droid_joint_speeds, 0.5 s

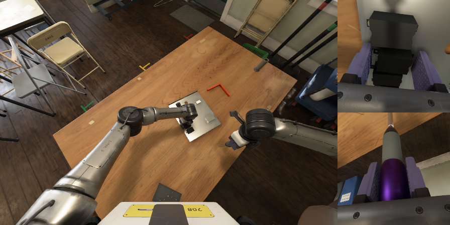R joints 69 73 -85 142 85 -96 48, 270 -305 282, -25 -10 -96, 38 -93 -1, 36. L joints 59 -6 -104 62 66 -68 101, 452 -119 31, 0 1 -100, 42 -91 0, 61. Torso joints 433. Base. Head 0 69. Camera 216 0 796, 36 0 -93, 0 -100 0

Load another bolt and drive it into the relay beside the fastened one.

[0.00, 0.00, 0.00, 0.00, 0.00, 0.00, 0.00, 1.00, -0.02, -0.01, 0.00, -0.04, 0.00, 0.02, -0.02, 0.35, 0.000, 0.000, 0.000, 0.000, 0.00, 0.00]
